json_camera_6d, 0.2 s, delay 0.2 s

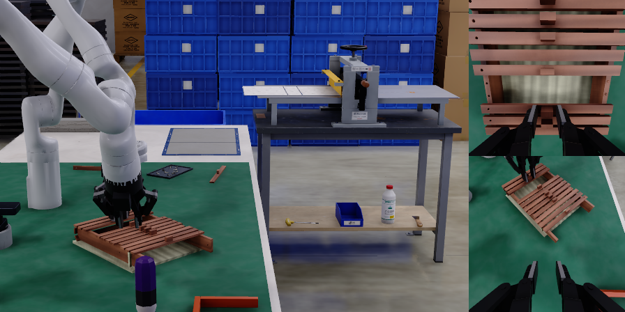R -224 131 1517, -1 72 70, 100 0 2, 28. L -301 142 1867, -1 97 25, -73 16 -67, 29. Camera 669, 0 -97 -24
{"right": {"position": [-0.224, 0.131, 1.517], "rotation": [-0.015, -0.699, 0.715, 1.000, -0.001, 0.020], "gripper": 0.028}, "left": {"position": [-0.301, 0.142, 1.867], "rotation": [0.687, 0.189, -0.702, -0.727, 0.161, -0.668], "gripper": 0.029}}

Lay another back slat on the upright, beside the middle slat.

{"right": {"position": [-0.224, 0.131, 1.517], "rotation": [-0.015, -0.699, 0.715, 1.000, -0.001, 0.020], "gripper": 0.028}, "left": {"position": [-0.299, 0.123, 1.868], "rotation": [0.686, 0.188, -0.703, -0.727, 0.160, -0.667], "gripper": 0.036}}
